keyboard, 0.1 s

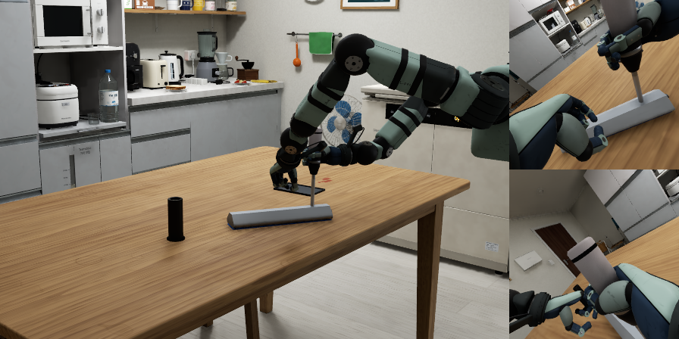R 152 374 1785, -55 1 -83, -83 2 55, 0, tips 14 43 99, 17 45 104, 4 34 100, -10 40 99. L 101 460 1731, 25 95 18, 57 0 -82, 3, tips 14 -28 90, 15 -50 92, 6 -37 62, -8 -34 55. Base. Camera 1326, 0 23 97, 100 -1 0

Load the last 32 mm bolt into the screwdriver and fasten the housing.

R> r2 L> x1
